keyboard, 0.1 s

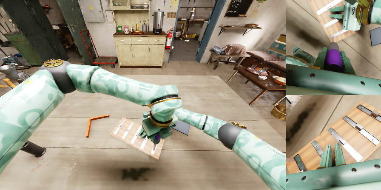R -6 555 251, -59 70 -40, -56 0 83, 10. L 57 386 170, 0 100 0, 91 0 41, 33. Base. Camera 1339, 0 68 73, 100 0 0

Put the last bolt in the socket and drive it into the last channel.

L> f2 x10
